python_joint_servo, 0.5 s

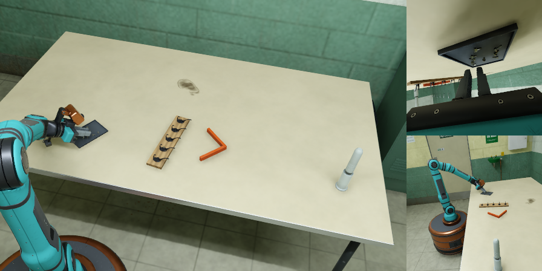R joints -52 -9 137 -72 53 115, 490 278 38, 79 -22 -57, 27 96 0, 12. Base. Camera -185 -755 1199, 59 39 -71, 59 -80 5
arm.servo_j([-0.909, -0.151, 2.396, -1.250, 0.929, 2.014])
arm.gripper.move(0.012)
base.move(0.000, 0.000, 0.000)

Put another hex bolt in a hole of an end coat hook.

arm.servo_j([-0.868, -0.119, 2.392, -1.278, 0.905, 2.047])
